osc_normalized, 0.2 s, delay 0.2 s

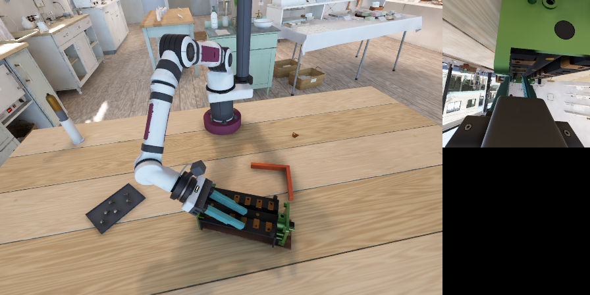R 519 -48 88, 37 78 -50, -91 42 0, 27. Camera 762 -117 539, -74 10 -66, 17 98 -4

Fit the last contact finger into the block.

[-0.048, 0.069, 0.121, -0.024, -0.021, 0.052, 0.33]
